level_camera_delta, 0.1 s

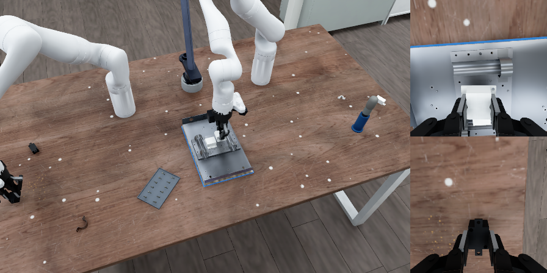R -656 1031 562, 0 100 0, -97 0 -25, 26. L 74 1010 827, 0 100 0, 25 0 -97, 29. Camera 1096, 1 78 62, 100 -1 0

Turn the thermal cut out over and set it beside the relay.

R500500500500500500475 L496503499500493500471
